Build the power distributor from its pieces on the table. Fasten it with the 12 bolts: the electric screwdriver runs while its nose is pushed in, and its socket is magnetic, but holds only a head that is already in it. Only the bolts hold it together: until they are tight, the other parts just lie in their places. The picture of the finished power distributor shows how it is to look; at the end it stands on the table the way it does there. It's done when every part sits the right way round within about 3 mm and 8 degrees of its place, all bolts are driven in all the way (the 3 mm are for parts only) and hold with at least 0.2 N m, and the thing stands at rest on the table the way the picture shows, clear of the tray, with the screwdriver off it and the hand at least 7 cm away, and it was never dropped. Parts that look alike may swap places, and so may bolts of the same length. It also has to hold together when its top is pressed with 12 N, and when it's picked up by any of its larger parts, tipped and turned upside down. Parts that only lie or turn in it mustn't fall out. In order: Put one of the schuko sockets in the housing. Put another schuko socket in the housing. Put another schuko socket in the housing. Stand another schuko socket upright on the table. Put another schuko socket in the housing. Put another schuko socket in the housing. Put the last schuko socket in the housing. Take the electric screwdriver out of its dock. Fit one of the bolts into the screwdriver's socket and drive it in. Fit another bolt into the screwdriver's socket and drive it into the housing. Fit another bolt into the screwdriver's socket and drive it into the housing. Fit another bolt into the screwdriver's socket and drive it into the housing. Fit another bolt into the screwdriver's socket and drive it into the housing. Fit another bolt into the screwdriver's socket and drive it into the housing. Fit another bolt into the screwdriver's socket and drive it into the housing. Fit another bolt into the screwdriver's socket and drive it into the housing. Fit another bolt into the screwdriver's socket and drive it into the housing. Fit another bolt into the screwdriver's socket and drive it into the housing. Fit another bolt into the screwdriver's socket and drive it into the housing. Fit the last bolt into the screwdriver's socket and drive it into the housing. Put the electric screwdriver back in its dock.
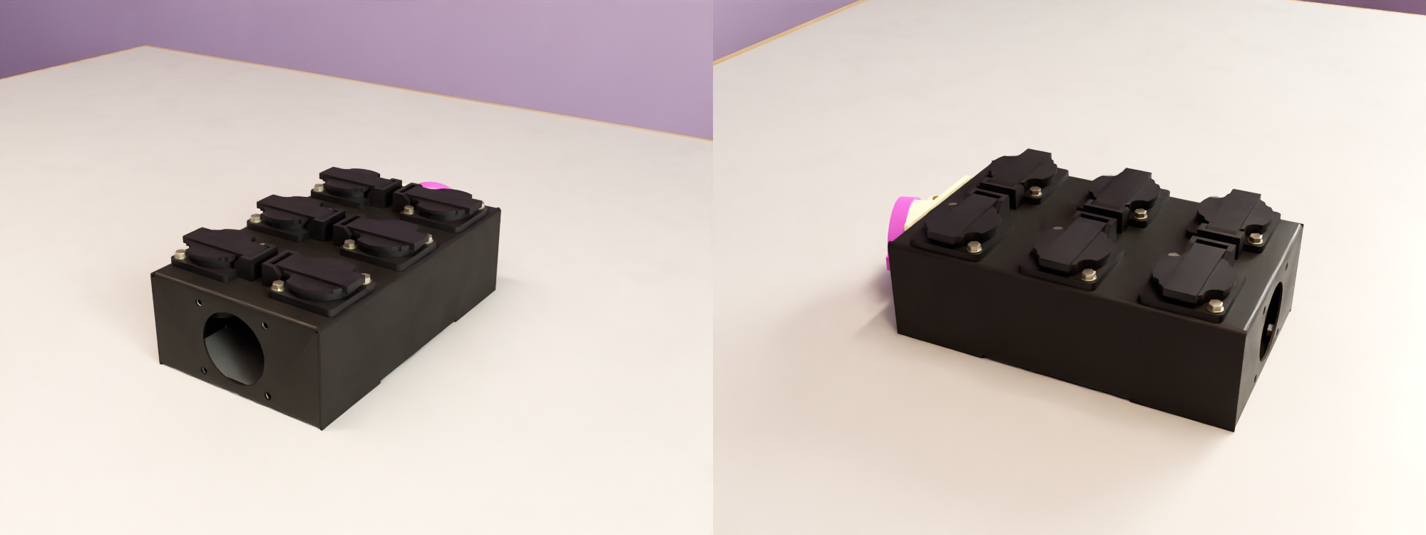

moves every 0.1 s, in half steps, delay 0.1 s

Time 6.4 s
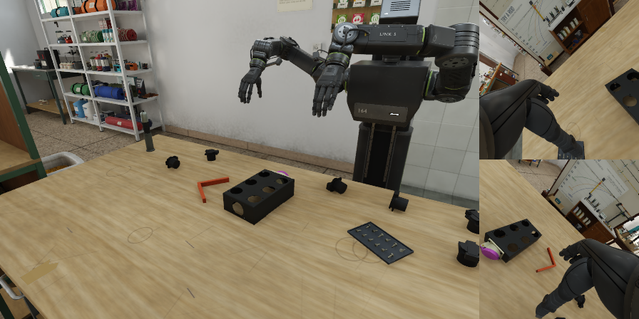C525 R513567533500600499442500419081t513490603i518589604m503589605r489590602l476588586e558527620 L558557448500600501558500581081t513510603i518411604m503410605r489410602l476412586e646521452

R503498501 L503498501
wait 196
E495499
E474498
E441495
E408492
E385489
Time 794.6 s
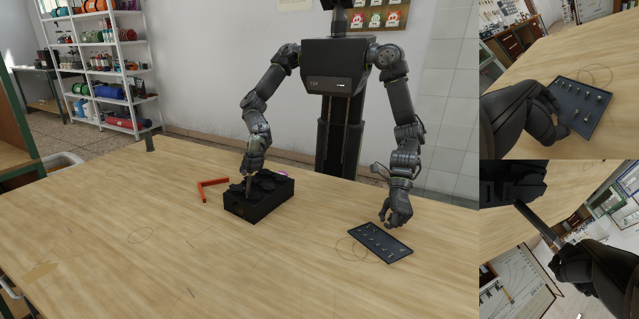C525 R494597439422501438561522424000t531555586i516528563m505526563r493523560l482523559e513580557 L601641420466594502506500600004t515472590i515448591m505463562r492466556l482467550e660603505

R477500502501498477500
R481500502501498482500
R485500504502500486500
R492500503501500492500i502509483
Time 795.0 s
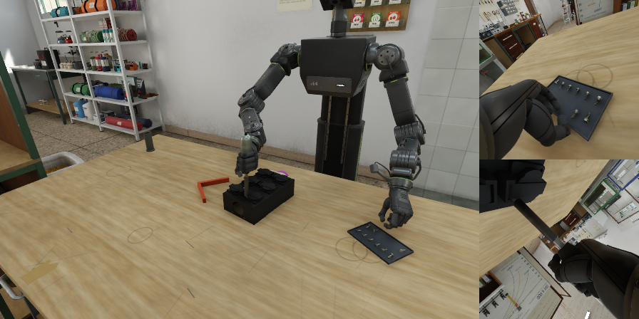C525 R491598439423508437563517424000t531555585i517528563m505526563r493523560l482523559e511577557 L601641420465594502506500600004t515472590i515448591m505463562r492466556l482467550e660603505

R495500504
hold
hold
Rt498503499
hold
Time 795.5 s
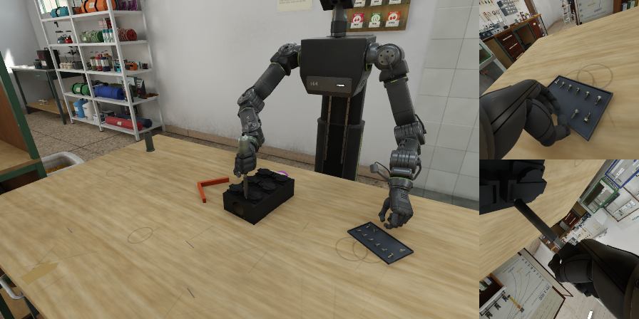C525 R490599439423509437563516424000t531555585i517528562m505526563r493523560l482523559e511577557 L601641420465594502506500600004t515472590i515448591m505463562r492466556l482467550e660603505

hold
Re516514498
hold
Ri501509483
hold
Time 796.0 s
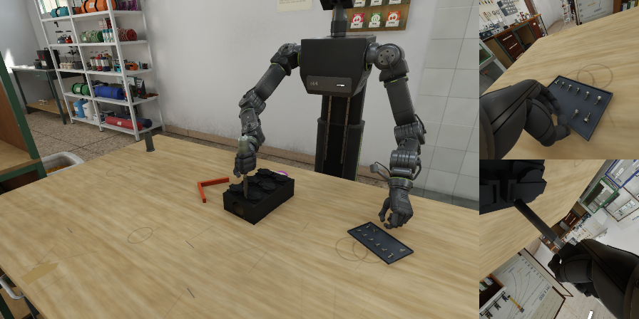C525 R490599439423509437563516424000t531555585i516528562m505526563r493523560l482523559e513579557 L601641420465594502506500600004t515472590i515448591m505463562r492466556l482467550e660603505

hold
Rt497504498
Rr499514482
hold
hold
hold
Ri502509483
hold
hold
hold
hold
Rr498514482
hold
hold
hold
hold
hold
hold
hold
Rt498503498
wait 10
Rm500513485
hold
hold
hold
hold
hold
hold
Rm500512484
hold
hold
hold
hold
hold
R500498500
R502500499
R500500497
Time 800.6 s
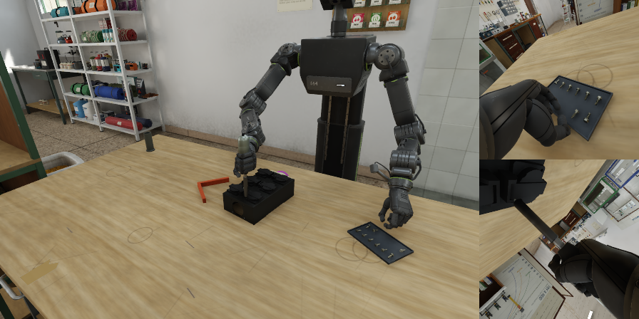C525 R490599438423509437563516424000t531555585i516528562m505526563r493522560l482523559e513579557 L601641420465594502506500600004t515472590i515448591m505463562r492466556l482467550e660603505

Ri503509483
hold
R499498506
R499500508i502509483
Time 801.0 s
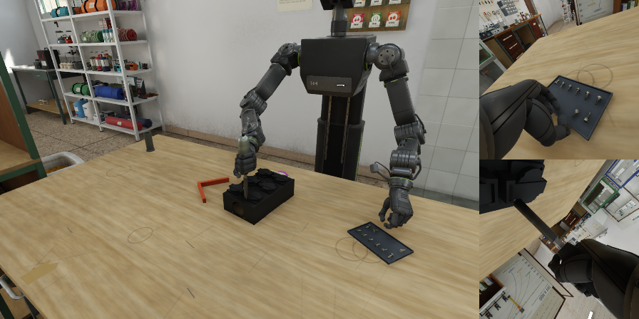C525 R490599438423510437563516424000t531555585i517528562m505526563r493522560l482523559e513579556 L601641420465594502506500600004t515472590i515448591m505463562r492466556l482467550e660603505

hold
R500500510
hold
R499498506
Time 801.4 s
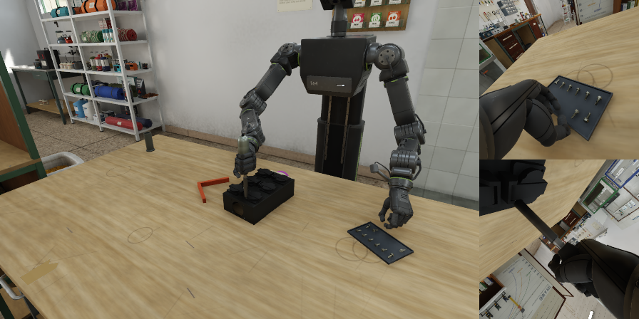C525 R490599439423510437563516424000t531555585i516528563m505526563r493522560l482523559e513580557 L601641420465594502506500600004t515472590i515448591m505463562r492466556l482467550e660603505

R500500500
R499504498
R498508497
R497510500
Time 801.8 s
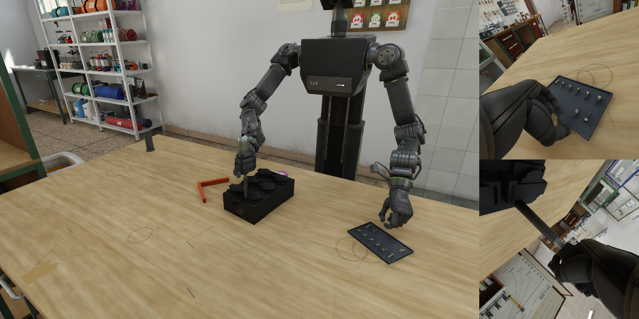C525 R490599439423510437563516424000t531555585i516528562m505526563r493522560l482523559e514579557 L602641420465594502506500600004t515472590i515448591m505463562r492466556l482467550e660603505

R497510500
hold
R498508501
hold
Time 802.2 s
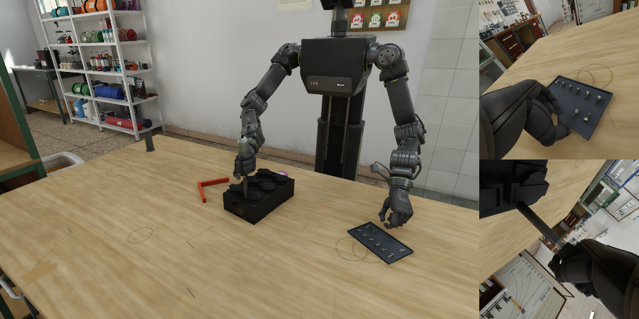C525 R490600438423511437564516425000t531555585i516528562m505526563r493522560l482523559e514579556 L602641420465594502506500600004t515472590i515448591m505463562r492466556l482467550e660603505

hold
R498506501
R498508501i501509483
hold
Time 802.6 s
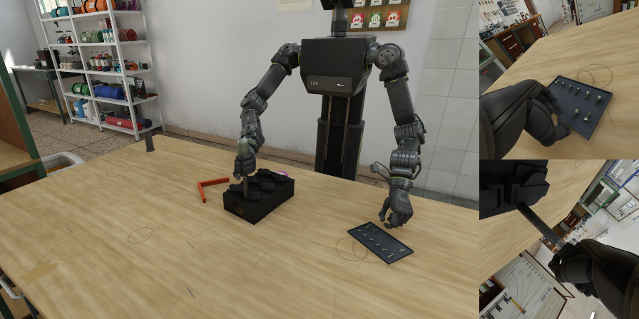C525 R490601438423511437564516425000t531555585i516528562m505526563r493522560l482523559e514579556 L602641420465594502506500600004t515472590i515448591m505463562r492466556l482467550e660603505

Rm500512483
hold
R500508503i502509483
hold
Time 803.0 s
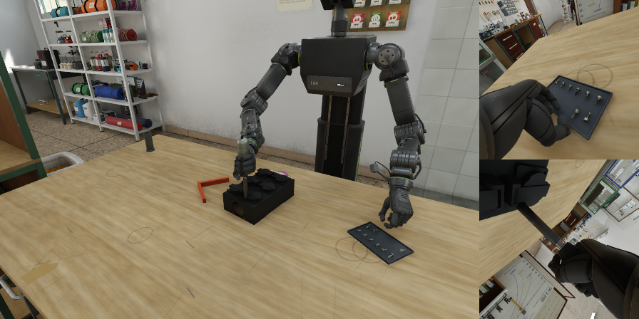C525 R490601438423512437564516425000t531555585i516528562m505526563r493522560l482523559e514579556 L602641420465594502506500600004t515472590i515448591m505463562r492466556l482467550e660603505

Rt498504498
hold
hold
R501508502m500512484
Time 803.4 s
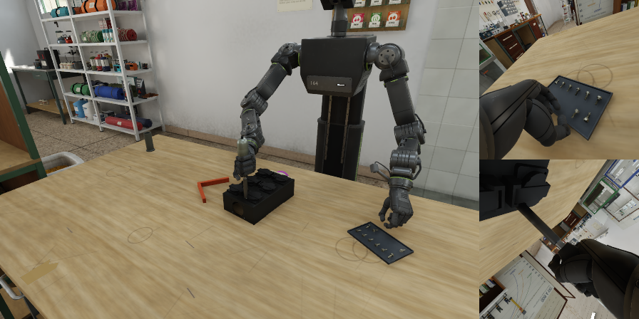C525 R490601438423512437564516425000t531555585i516528562m505526563r493522560l482523559e514579556 L602641420465594502506500600004t515472590i515448591m505463562r492466556l482467550e660603505

hold
hold
hold
R500506503
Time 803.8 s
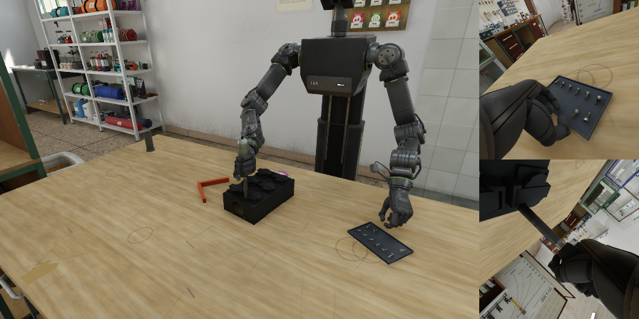C525 R490601438423511437564516425000t531555585i516528562m505526563r493522560l482523559e514579555 L602641420465594502506500600004t515472590i515448591m505463562r492466556l482467550e660603505

Rr499514483
hold
hold
hold
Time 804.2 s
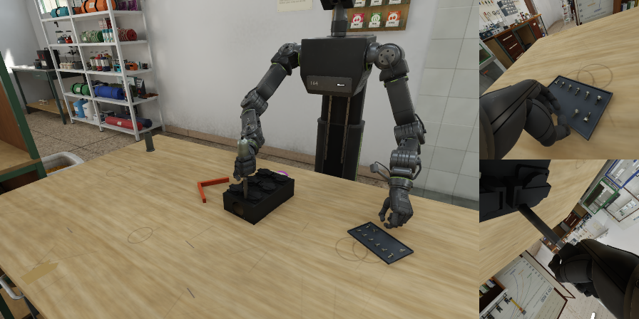C525 R490601438423511437564516425000t531555585i516528562m505526563r493523560l482523559e514579556 L602641420465594502506500600004t515472590i515448591m505463562r492466556l482467550e660603505

hold
hold
hold
hold
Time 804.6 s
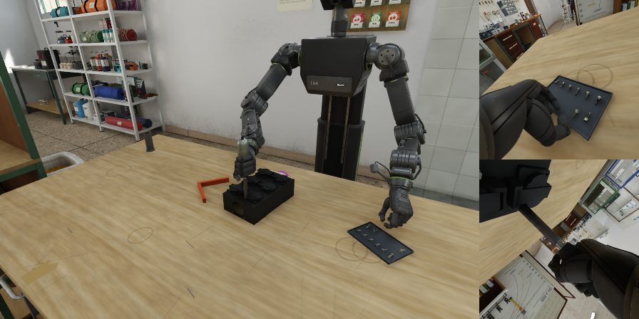C525 R490602438423511437564516425000t531555585i516528562m505526563r493523560l482523559e514579556 L602641420465594502506500600004t515472590i515448591m505463562r492466556l482467550e660603505

hold
R500504503
Ri503509483
R501498504
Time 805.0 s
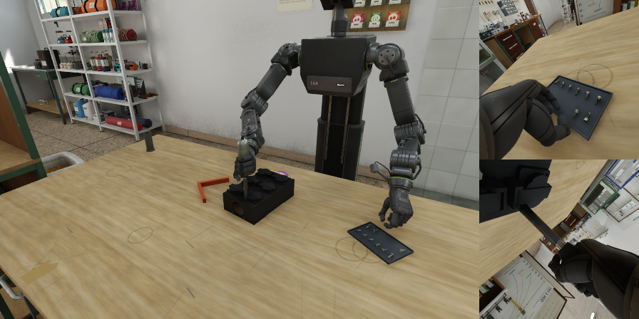C525 R490602438423511437564516425000t531555585i516528562m505526563r493523560l482523559e514579556 L602641420465594502506500600004t515472590i515448591m505463562r492466556l482467550e660603505

R502494503
R502492503i502509483l500511478
R501494504
R501494504r498514482
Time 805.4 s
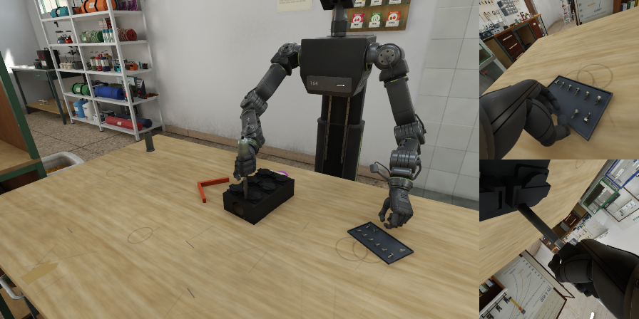C525 R490601438423511437564516425000t531555585i516528562m505526563r493523560l483523559e514579556 L601641420465594502506500600004t515472590i515448591m505463562r492466556l482467550e660603505

hold
hold
hold
hold
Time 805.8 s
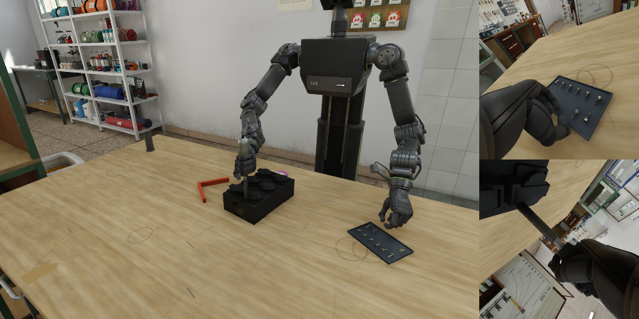C525 R490600438423510437563516424000t531555585i516528562m505526563r493523560l483523559e514580557 L601641420465594502506500600004t515472590i515448591m505463562r492466556l482467550e660603505

Rl499510479
hold
hold
hold
hold
hold
hold
hold
Rm499512484
hold
hold
Rr499514482
Rm500512484
Ri501509483
hold
hold
hold
hold
Rt498503499
Ri502509483r498514482
hold
hold
Rm500512484
hold
Rt497504498
hold
hold
Rt498504497
hold
hold
hold
hold
hold
hold
Rl500511479
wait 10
Rt498503499l499510479
hold
hold
hold
hold
hold
hold
hold
hold
Rt497504498
hold
hold
hold
Rt498504497i503509483m501512484
hold
hold
Rm500512484
Rr499514482
hold
Ri502509484
hold
Rm499512484
hold
hold
Rt498503499r498514482
hold
Ri501509483
hold
hold
hold
Rm500512484
Rt497503498
hold
hold
hold
hold
hold
hold
Ri502509483
hold
hold
hold
hold
hold
hold
hold
Rl500511479
hold
hold
hold
hold
hold
Rt498504498
hold
hold
hold
Ri503509483
Rl499510479
hold
Rt498503498
hold
hold
Ri502509483
hold
hold
hold
hold
Rt498504499
hold
hold
Ri501509483
Rt498504497
hold
hold
hold
hold
Rt497503498
hold
hold
hold
Rm501512484
Rt498503499
hold
Rm500512484
Ri502509483
hold
hold
hold
hold
Rm499512484
hold
L497500502500498500500
L494504502
L491506504
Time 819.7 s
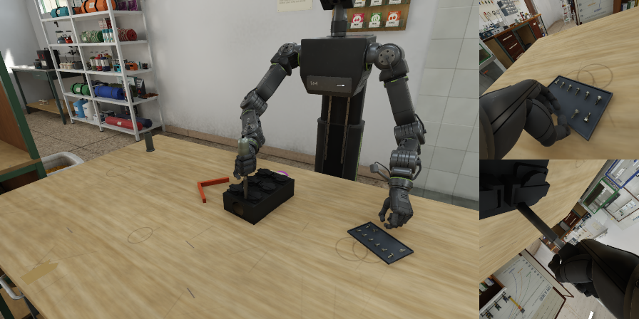C525 R490600438423510437563516424000t531555586i516528562m504526563r493523560l482522559e514580557 L601641420465594502505500600004t515472590i515448591m505463562r492466556l482467550e660603505

L491506504500498500500
Rm500512484 L491506504
L491506502500496500500
L491506502
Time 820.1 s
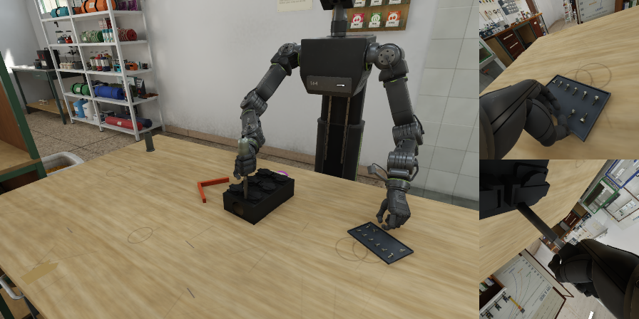C525 R490600438423510437563516424000t531555586i516528562m504526563r493523560l482522559e514580557 L600642420465594502504499600004t515472590i515448591m505463562r492466556l482467550e658604506

L491508502
L491508502500498500500
Rl500511479 L490508503
L488508501498496501500
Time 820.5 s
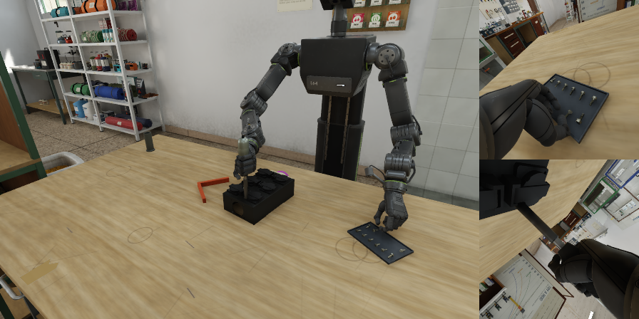C525 R490600438423510437563516424000t531555586i516528562m505526563r493523560l482523559e514580557 L598644420465594502503499600004t515472590i515448591m505463562r492466556l482467550e656604506

L490508500
L494508502
L498508501
L500508503
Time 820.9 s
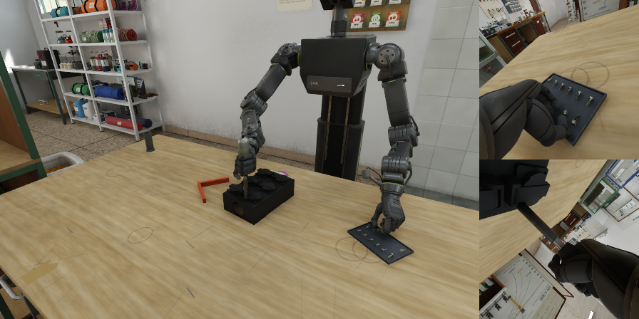C525 R490600438423510437563516424000t531555586i516528562m505526563r493523560l483523559e514580557 L597646420465594501501500600004t515472590i515448591m505463562r492466556l482467550e655605506

L501506502
L500506503
L500506503
Rt498504498 L500506503
